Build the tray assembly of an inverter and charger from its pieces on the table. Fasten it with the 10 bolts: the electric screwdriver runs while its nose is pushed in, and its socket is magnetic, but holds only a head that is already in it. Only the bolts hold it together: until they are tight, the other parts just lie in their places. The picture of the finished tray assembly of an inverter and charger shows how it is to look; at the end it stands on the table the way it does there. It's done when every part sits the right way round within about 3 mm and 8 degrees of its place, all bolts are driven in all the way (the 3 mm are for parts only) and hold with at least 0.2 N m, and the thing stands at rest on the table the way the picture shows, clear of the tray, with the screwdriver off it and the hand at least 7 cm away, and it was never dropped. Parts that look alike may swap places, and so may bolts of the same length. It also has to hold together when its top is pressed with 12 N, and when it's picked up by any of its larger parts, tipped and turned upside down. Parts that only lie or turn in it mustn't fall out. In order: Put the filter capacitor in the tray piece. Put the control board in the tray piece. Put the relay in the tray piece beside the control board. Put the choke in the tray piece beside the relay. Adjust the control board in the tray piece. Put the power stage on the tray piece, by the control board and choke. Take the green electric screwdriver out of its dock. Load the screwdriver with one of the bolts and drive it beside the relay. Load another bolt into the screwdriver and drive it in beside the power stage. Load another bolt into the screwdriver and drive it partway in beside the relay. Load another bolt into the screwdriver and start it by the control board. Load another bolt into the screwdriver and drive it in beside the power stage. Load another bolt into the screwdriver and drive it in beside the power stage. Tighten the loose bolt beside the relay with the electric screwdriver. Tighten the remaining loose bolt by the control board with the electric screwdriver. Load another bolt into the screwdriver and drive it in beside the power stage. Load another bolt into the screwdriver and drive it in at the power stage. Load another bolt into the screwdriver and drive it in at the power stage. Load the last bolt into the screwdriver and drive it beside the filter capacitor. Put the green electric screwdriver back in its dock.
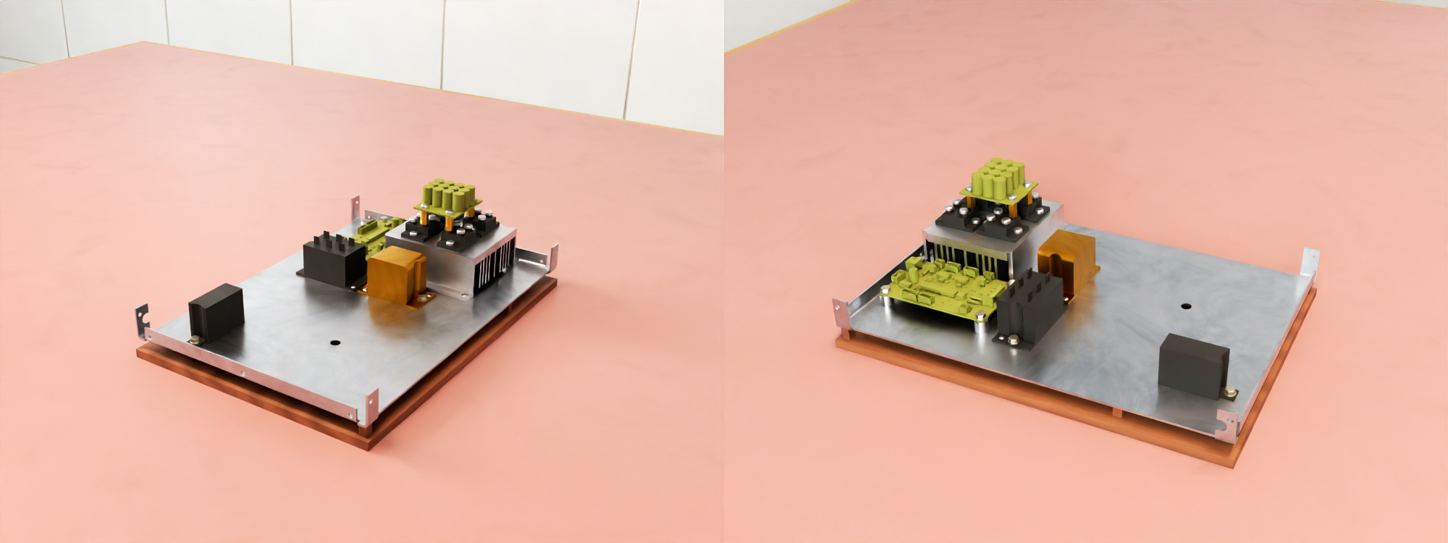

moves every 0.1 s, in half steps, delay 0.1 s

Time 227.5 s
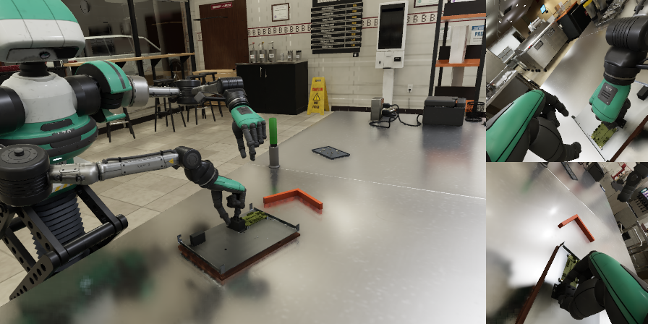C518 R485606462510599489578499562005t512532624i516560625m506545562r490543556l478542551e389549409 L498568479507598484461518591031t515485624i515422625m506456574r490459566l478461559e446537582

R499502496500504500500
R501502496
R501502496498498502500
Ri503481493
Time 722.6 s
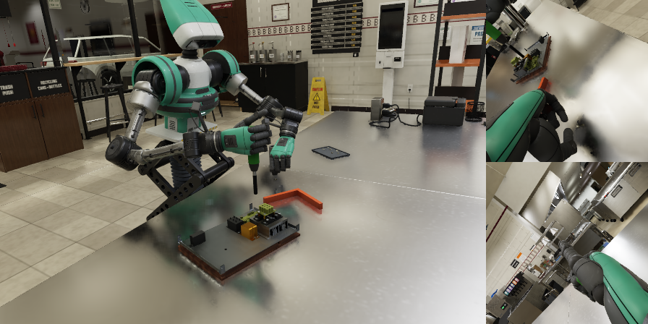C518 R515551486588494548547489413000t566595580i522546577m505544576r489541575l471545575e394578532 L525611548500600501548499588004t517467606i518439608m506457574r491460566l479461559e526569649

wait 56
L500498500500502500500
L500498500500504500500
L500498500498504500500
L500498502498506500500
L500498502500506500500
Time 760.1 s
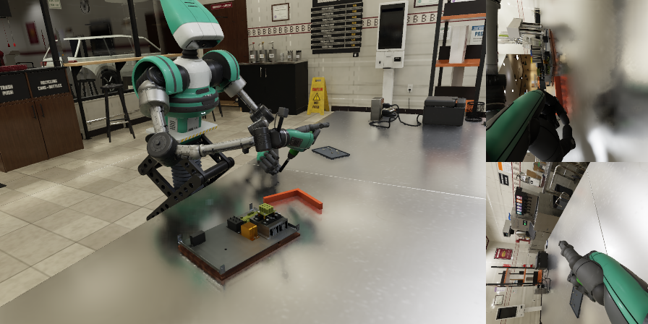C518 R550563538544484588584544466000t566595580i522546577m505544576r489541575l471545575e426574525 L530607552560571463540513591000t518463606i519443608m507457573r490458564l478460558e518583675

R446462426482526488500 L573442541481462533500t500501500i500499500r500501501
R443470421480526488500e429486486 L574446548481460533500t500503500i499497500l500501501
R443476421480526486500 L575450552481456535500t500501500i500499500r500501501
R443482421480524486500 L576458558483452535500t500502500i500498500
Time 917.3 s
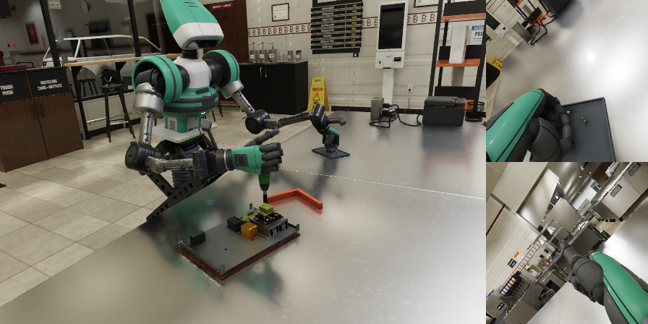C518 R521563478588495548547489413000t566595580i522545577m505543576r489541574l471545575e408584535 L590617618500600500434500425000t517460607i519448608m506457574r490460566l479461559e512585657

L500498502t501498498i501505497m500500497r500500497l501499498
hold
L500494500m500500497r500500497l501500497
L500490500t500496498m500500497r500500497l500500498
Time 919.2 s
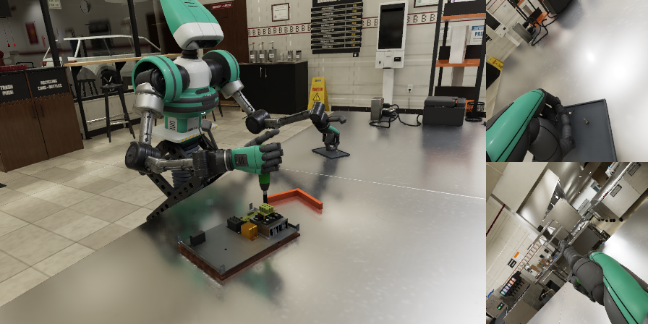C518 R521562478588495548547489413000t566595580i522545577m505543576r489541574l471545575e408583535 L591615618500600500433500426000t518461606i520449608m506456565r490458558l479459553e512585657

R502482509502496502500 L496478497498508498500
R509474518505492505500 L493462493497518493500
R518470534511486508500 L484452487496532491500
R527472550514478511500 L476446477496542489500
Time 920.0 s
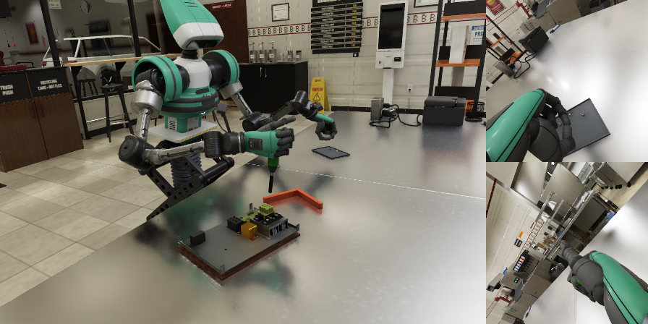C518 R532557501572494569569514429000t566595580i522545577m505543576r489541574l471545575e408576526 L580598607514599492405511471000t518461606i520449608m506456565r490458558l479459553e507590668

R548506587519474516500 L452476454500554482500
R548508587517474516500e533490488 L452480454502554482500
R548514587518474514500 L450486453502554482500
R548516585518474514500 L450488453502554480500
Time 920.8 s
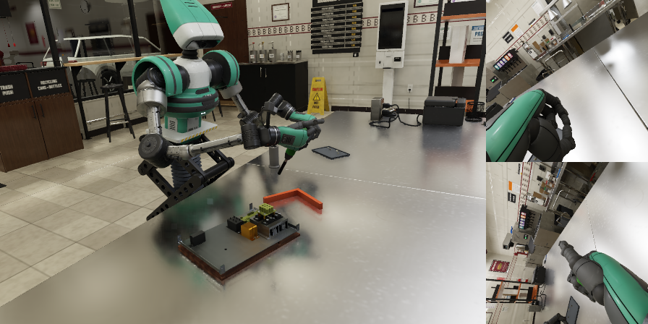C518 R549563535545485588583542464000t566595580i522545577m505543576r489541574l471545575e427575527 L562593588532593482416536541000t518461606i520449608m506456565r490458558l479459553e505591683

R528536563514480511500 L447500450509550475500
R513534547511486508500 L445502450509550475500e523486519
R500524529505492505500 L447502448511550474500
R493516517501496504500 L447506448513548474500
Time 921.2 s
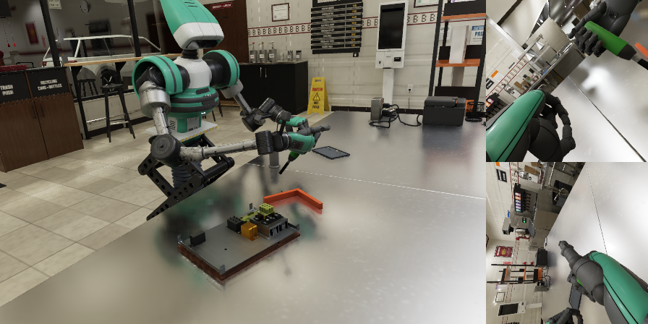C518 R552571546536480591584550478000t566595580i522545577m505543576r489541574l471545575e432578531 L549594575541588476448545573000t518461606i520449608m506456565r490458558l479459553e509589686

R493504507 L449508449513548474500
L451510449514548472500
L453512452516546471500
L452516454518546471500
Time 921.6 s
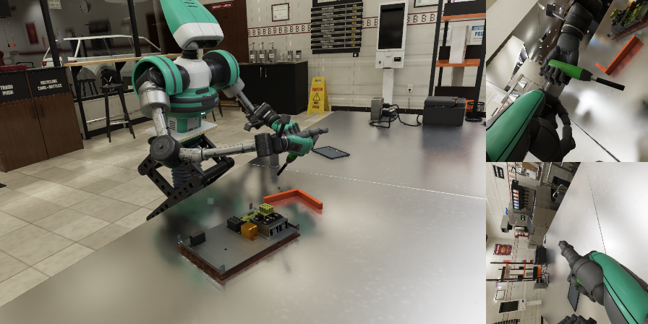C518 R552571546536480591584550478000t566595580i522545577m505543576r489541574l471545575e432578531 L541595566549582471480543588000t518461606i520449608m506456565r490458558l479459553e514585684

L452520454518544471500
L455524452519544469500
L454530454520542469500t501497498
L455536458523542468500
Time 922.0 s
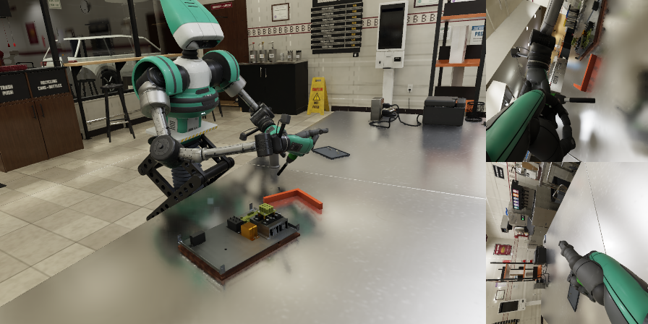C518 R552571546536480591584550478000t566595580i522545577m505543576r489541574l471545575e432578531 L530601555557575466521527594000t518461606i520449608m506456565r490458558l479459553e520582678

L460544463523540468500
L468550467520538469500i500503498
L475552474520532473500e519478465
L481550484517524479500
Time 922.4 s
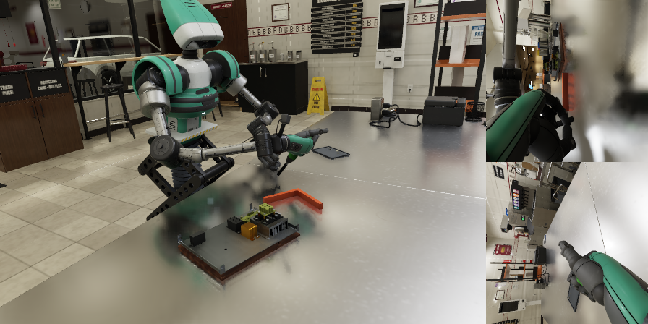C518 R552571546536480591584550478000t566595580i522545577m505543576r489541574l471545575e432578531 L524610549562568462546508589000t518461606i520449608m506456565r490458558l479459553e525578670

L489538492511516486500
L495526497506508493500
L498510500
L498504500
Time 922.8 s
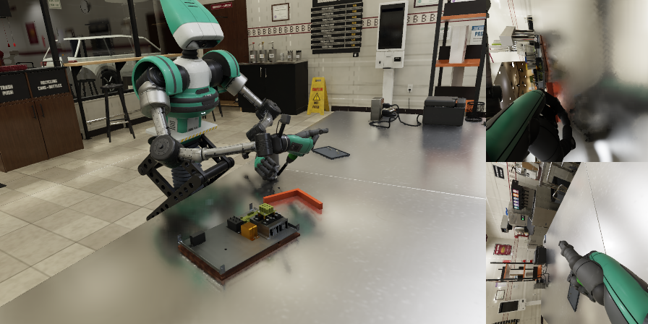C518 R552571546536480591584550478000t566595580i522545577m505543576r489541574l471545575e432578531 L523616547564566461552500585000t518461606i520449608m506456565r490458558l479459553e525577668

L500502502
hold
hold
hold
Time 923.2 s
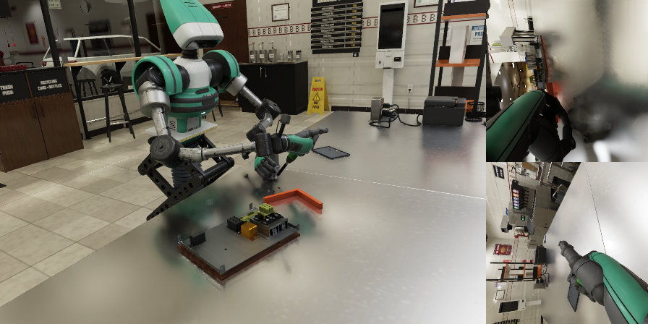C518 R552571546536480591584550478000t566595580i522545577m505543576r489541574l471545575e432578531 L523616547564566461552500585000t518461606i520449608m506456565r490458558l479459553e525577668

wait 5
R500502502
R499504504 L498502500t500496499
R499506504
R499506504
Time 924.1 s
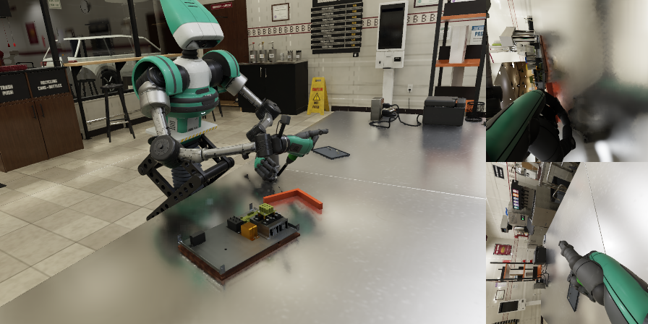C518 R552572547536480591584550478000t566595580i522545577m505543576r489541574l471545575e431578531 L523616547564566461552500585000t518461606i520449608m506456565r490458558l479459553e525577668

R497508504
R497508504
R495506503
R495506503
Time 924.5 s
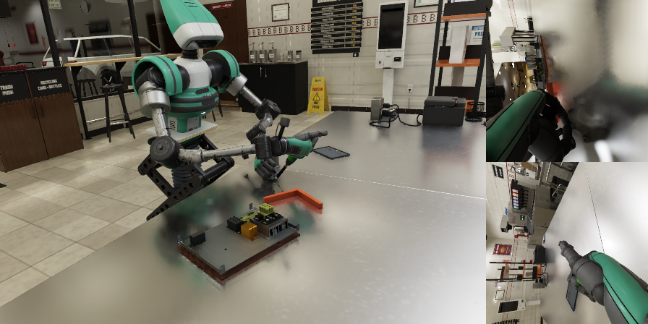C518 R551574547536480591584550478000t566595580i522545577m505543576r489541574l471545575e431579532 L523616547564566461552500585000t518461606i520449608m506456565r490458558l479459553e525577668

R493508505
R492510509
R492512511
R492512511
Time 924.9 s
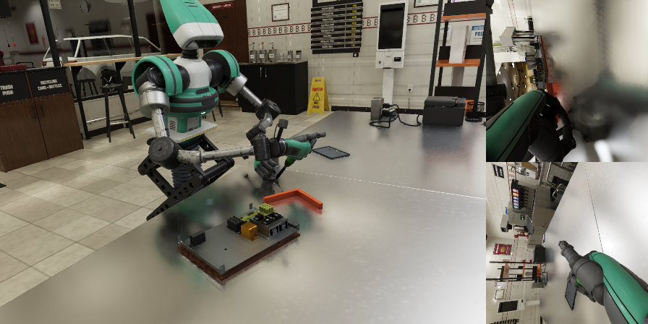C518 R550575549536480591584549478000t566595580i522545577m505543576r489541574l471545575e430580532 L523616548564566461552500585000t518461606i520449608m506456565r490458558l479459553e525577668

R492512509
hold
hold
hold
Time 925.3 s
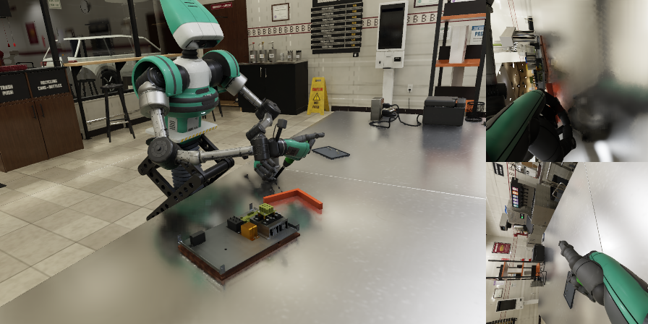C518 R549576549535481592584550478000t566595580i522545577m505543576r489541574l471545575e429580532 L522616548564566460552500585000t518462606i520448608m506456565r490458558l479459553e525577668

R500510502
hold
hold
R498506502 L502500498500500500500
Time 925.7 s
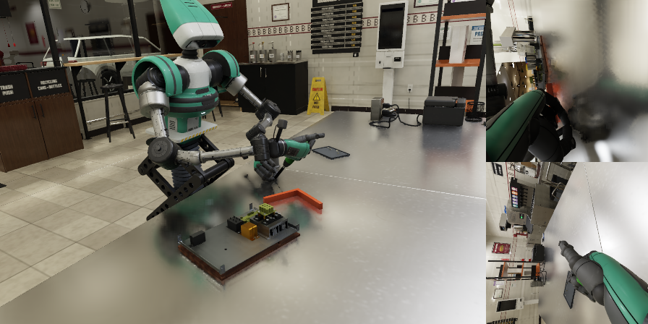C518 R549576550535481592584550478000t566595580i522545577m505543576r489541574l471545575e429580533 L522616548564566461552500585000t518461606i520449607m506456565r490458558l479459553e525577668

hold
R497506504
hold
R498506502
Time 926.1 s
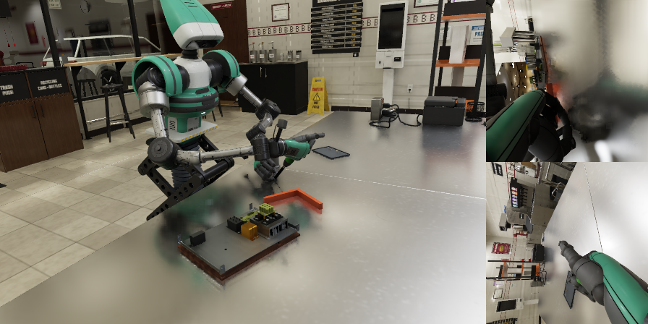C518 R549576550535481592584550478000t566595580i522545577m505543576r489541574l471545575e429580533 L522616548564566460553500585000t518461606i520449607m506456565r490458558l479459553e525577668

R501502496
R504498491
R506494489
R506492491
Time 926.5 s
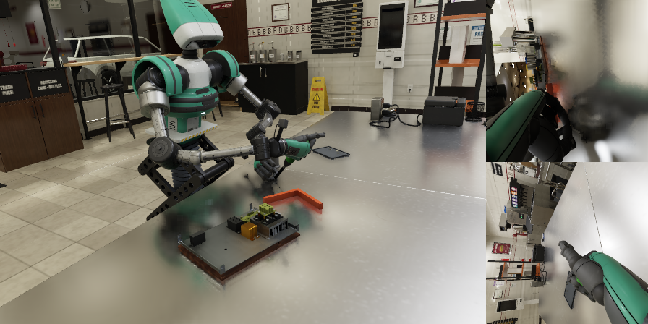C518 R550575548536480591583551478000t566595580i522545577m505543576r489541575l471545575e430580532 L523616547564566460553500585000t518461606i520449608m506456565r490458558l479459553e525577668

R508488491
R510484492
R509482494
R511482494 L500502502i500504498
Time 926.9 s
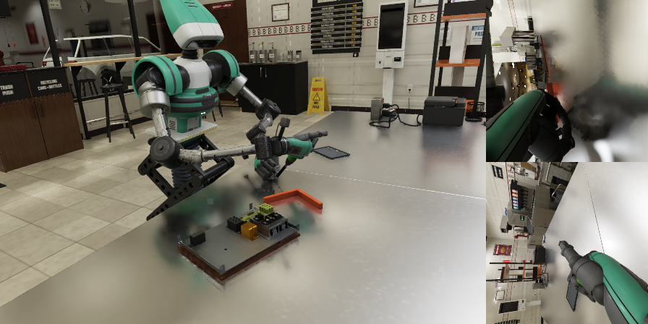C518 R552572547536480591584550478000t566595580i522545577m505543576r489541574l471545575e432579532 L523616547564566460552500585000t517460606i520449608m506456565r490458558l479459553e525577668

R509486496
hold
hold
hold
hold
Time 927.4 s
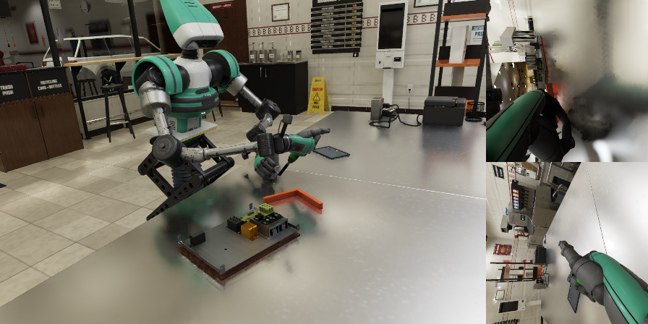C518 R553571546536480591584550478000t566595580i522545577m505543576r489541574l471545575e433578532 L523616547564566460552500585000t517460606i519450607m506456565r490458558l479459553e525577668

hold
hold
hold
hold
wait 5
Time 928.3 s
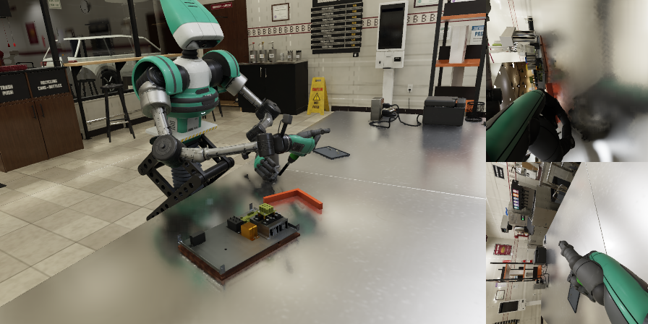C518 R553571546536480591584550478000t566595580i522545577m505543576r489541574l471545575e433578532 L523616547564566460552500585000t517460606i519450607m506456565r490458558l479459553e525577668

hold
hold
hold
hold
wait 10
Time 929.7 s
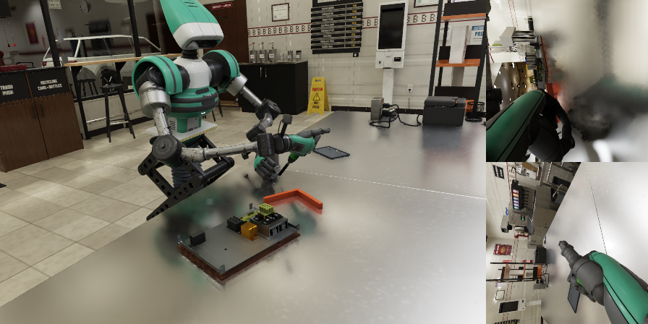C518 R553571546536480591584550478000t566595580i522545577m505543576r489541574l471545575e433578532 L523616547564566460552500585000t517460606i519450607m506456565r490458558l479459553e525577668

hold
hold
hold
hold
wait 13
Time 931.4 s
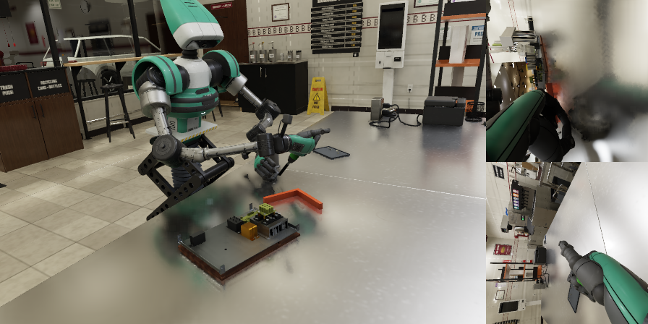C518 R553571546536480591584550478000t566595580i522545577m505543576r489541574l471545575e433578532 L523616547564566460552500585000t517460606i519450607m506456565r490458558l479459553e525577668

hold
hold
hold
hold
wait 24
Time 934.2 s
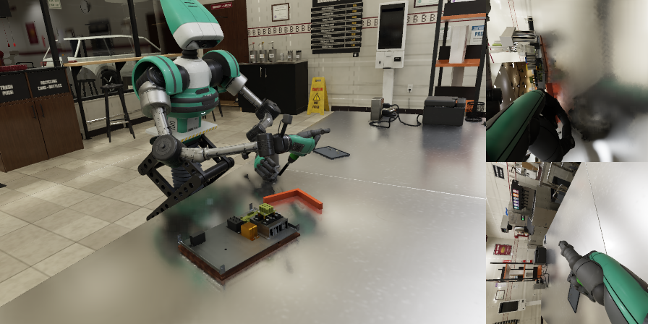C518 R553571546536480591584550478000t566595580i522545577m505543576r489541574l471545575e433578532 L523616547564566460552500585000t517460606i519450607m506456565r490458558l479459553e525577668

hold
hold
hold
hold
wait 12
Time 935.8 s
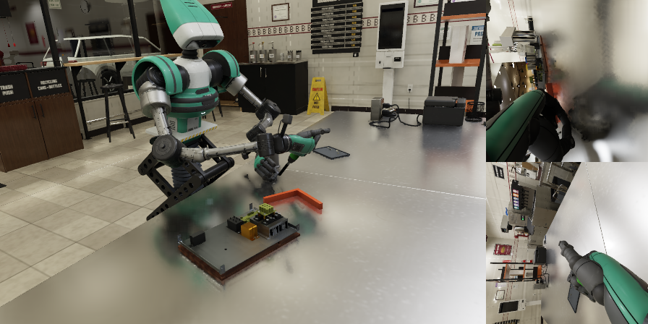C518 R553571546536480591584550478000t566595580i522545577m505543576r489541574l471545575e433578532 L523616547564566460552500585000t517460606i519450607m506456565r490458558l479459553e525577668

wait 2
R500494500 L500496502i500502499m500500501r500500501l500500501
R501488496e500492492 L497490504i500500499m500502503r500501504l501502502
R498478487496504499500 L500472508502502500500t500503500i499493500m500501508l500501503
R493466474493508496500 L505454515505502503500t500502501i499494501l501502504
